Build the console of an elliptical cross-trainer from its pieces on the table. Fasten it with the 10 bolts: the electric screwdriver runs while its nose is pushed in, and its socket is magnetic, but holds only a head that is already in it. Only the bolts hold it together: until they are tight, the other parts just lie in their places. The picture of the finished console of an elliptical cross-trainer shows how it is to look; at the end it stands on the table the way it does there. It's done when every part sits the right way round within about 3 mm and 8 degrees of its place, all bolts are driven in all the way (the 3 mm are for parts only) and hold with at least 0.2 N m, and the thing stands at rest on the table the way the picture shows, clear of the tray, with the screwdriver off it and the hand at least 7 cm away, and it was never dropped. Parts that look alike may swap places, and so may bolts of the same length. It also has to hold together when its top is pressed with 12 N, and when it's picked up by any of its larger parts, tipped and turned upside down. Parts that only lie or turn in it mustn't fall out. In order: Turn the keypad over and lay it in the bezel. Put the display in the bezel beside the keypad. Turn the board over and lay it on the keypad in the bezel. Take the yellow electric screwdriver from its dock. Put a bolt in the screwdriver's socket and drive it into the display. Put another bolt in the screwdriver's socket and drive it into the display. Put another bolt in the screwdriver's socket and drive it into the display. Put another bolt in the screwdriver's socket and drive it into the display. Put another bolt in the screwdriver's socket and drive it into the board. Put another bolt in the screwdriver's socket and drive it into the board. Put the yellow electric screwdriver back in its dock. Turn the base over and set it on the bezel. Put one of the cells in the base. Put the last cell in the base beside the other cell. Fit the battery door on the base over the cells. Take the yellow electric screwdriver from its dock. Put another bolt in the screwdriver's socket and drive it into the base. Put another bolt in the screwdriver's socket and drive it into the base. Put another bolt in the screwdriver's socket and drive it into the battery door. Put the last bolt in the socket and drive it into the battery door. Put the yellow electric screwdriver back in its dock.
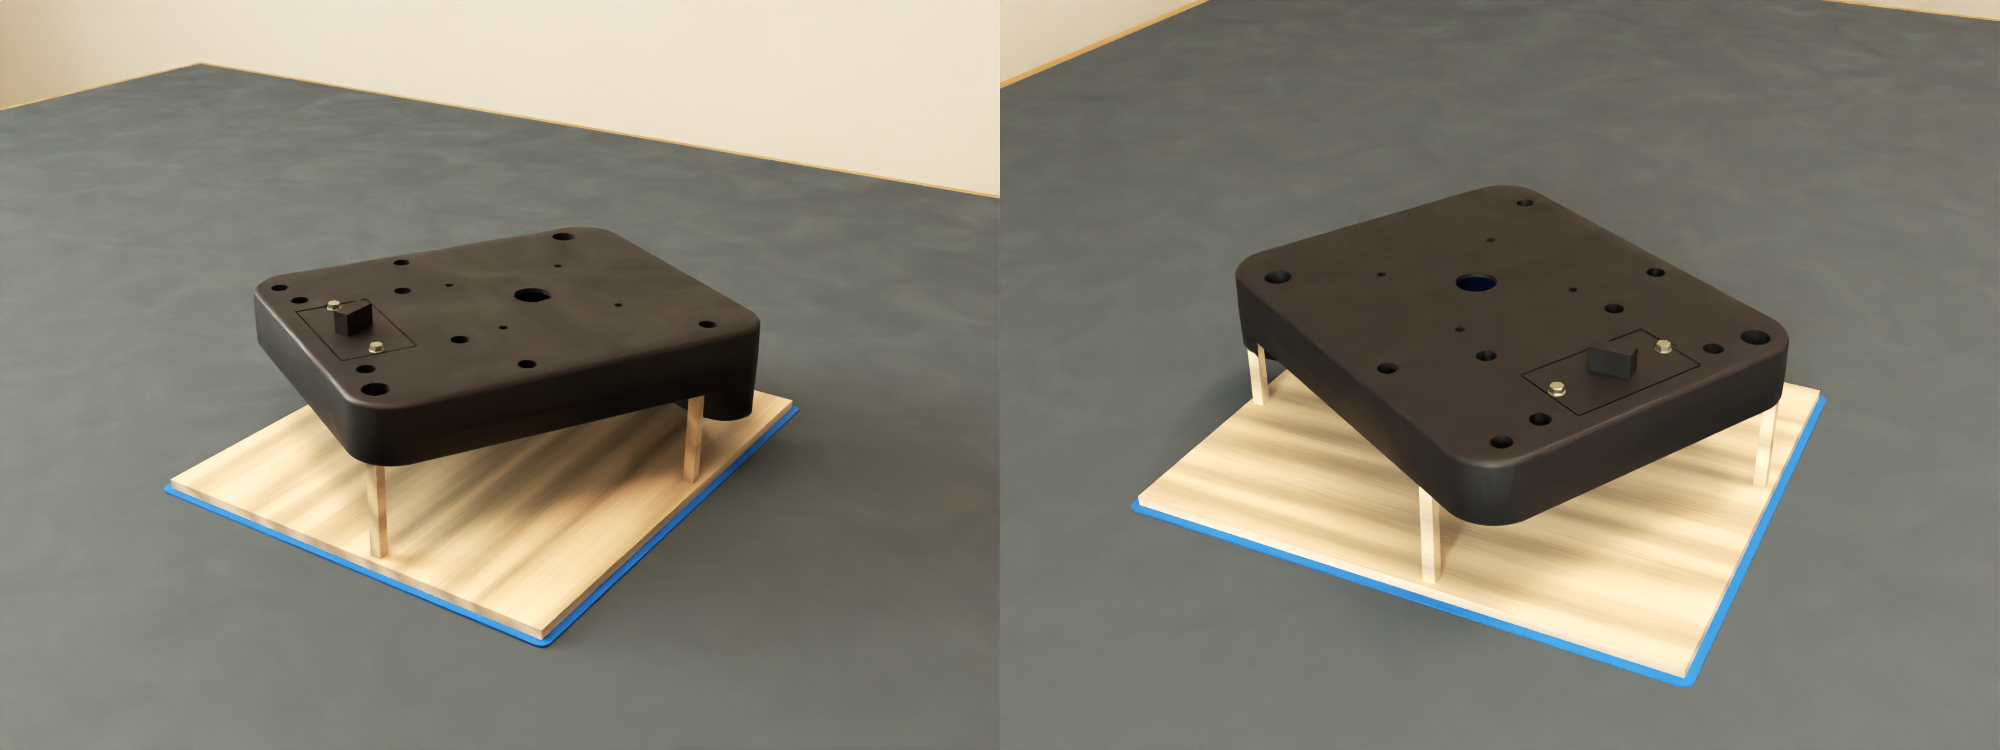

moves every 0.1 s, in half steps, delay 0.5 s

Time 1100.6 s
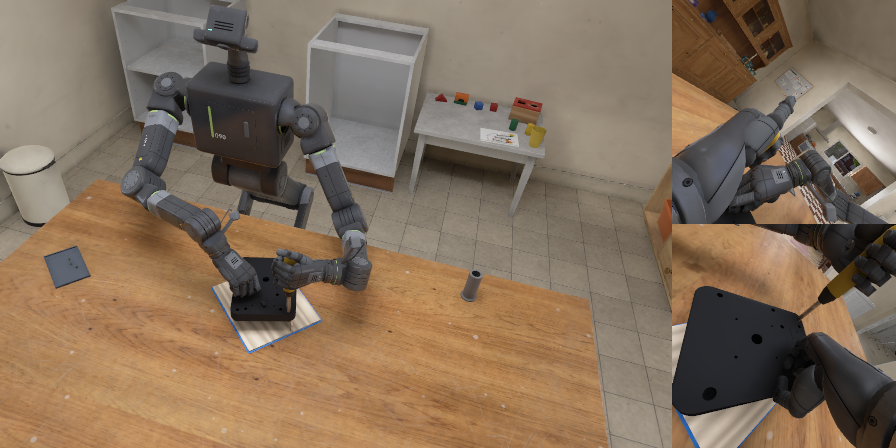C540 R451761486501600499586499449005t517533606i518561608m506544574r490540566l479539559e372724549 L472713476413486547545515588000t569407579i522459575m505464570r488466569l471455575e524747549

L498506501
L498506501m500499496r500500496
Lm500499496
R500498500500500500500 L498498501500500500500t492496501r499497492
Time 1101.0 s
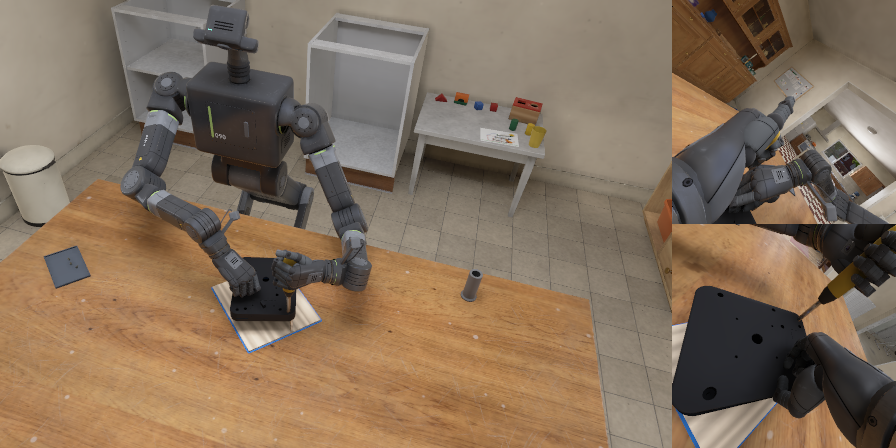C540 R451761486501600499586499449004t517533606i518561608m506544574r490540566l479539559e372724549 L472714476413487547545514588000t570406577i522460579m505466572r489468571l471455577e524747549

R498498501i499500501 Lt494497501m500499495
Lr500499496
Li500500496m500499496r500499496
Lm500500496r500499496
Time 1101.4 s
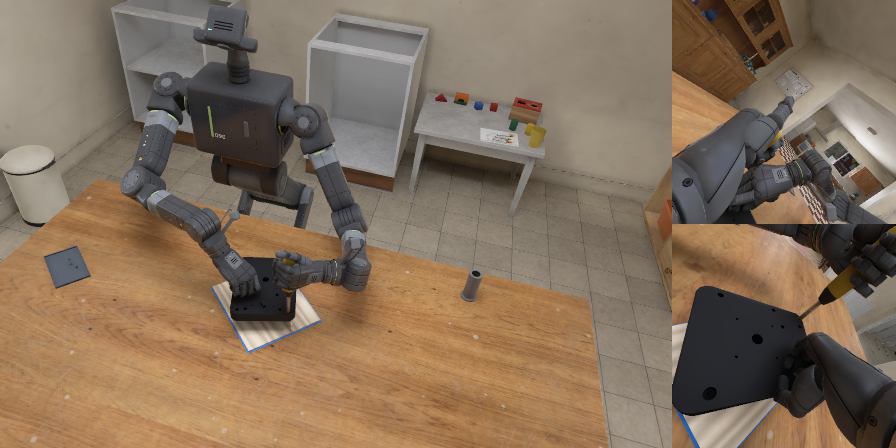C540 R451761487501600499586499449004t517534606i518561608m506544574r491540566l479539559e372724549 L472714476413486547546514588000t573409579i522460579m505467571r489469570l471454577e523747549

Li500500496
Lm500500496r500500496
L501500502i500500496
Rt500499500 L502498501m500499496
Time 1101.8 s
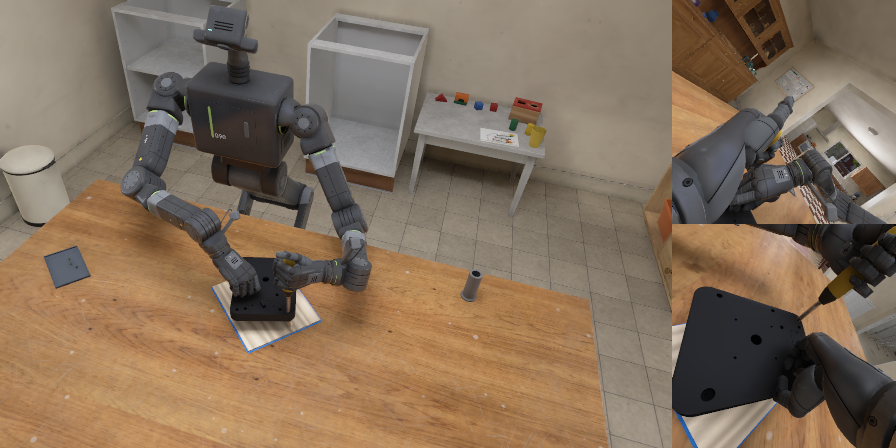C540 R451761486501600499586499449004t517534607i518561608m506544574r490540566l479539559e372724549 L472714476413486547545514588000t568406579i522460573m505466565r489468565l471456574e524747550

Li500500496r500499496
Ri500500499
hold
Lm500499494
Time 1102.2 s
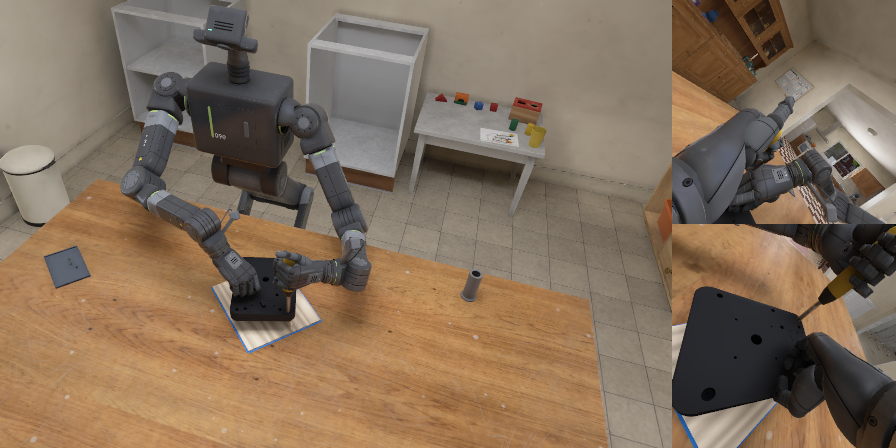C540 R451761486501600499586499449004t517534607i518561608m506544574r490540566l479539559e372724549 L472714476413485547545514588000t568407579i522461572m505467564r489469563l471456574e524747550

R499498502 L497496503500500500500r500499496
Ri500500501 Li500501495m500499495r500499495
Rt501500500
hold
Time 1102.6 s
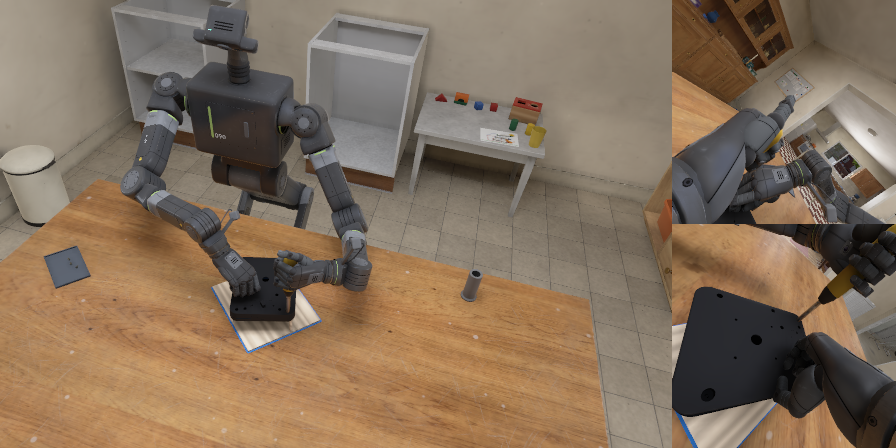C540 R451761486501600499586499449004t517533606i518560608m506544574r490540566l479539559e372724549 L472713476413485547545514588000t570407579i522461573m505468564r489470563l471456574e524747550

Lm500499495
Rt499500500
hold
hold
